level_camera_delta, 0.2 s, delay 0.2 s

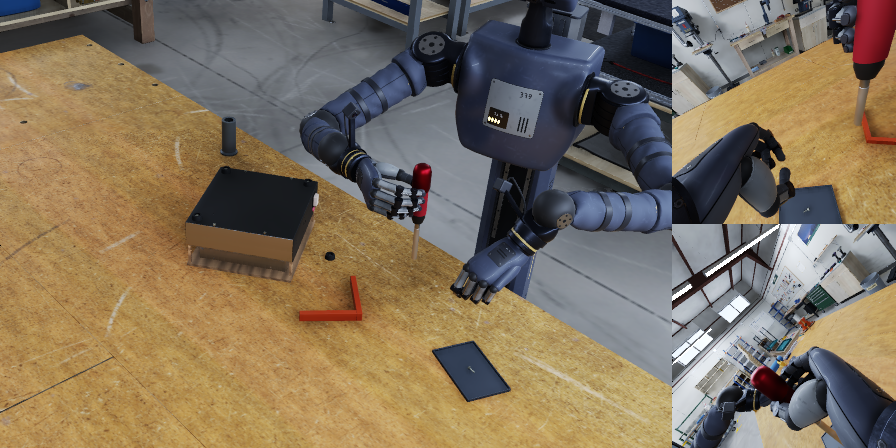R 206 795 1336, 95 3 -31, -31 -4 -95, 23, tips 15 27 124, 21 66 124, 4 63 125, -13 63 122, -28 63 109. L 305 953 1241, -18 96 22, 78 0 62, 2, tips 17 -35 106, 18 -60 108, 6 -43 74, -10 -40 66, -21 -39 60. Base. Camera 1152, 4 55 84, 100 -6 0

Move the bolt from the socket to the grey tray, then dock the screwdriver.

R463500523500507500485t504534486i499480492m500491496r500494498l500501500 L457499516500508499500t500500500i500500501m500499500l500500500 B500500406
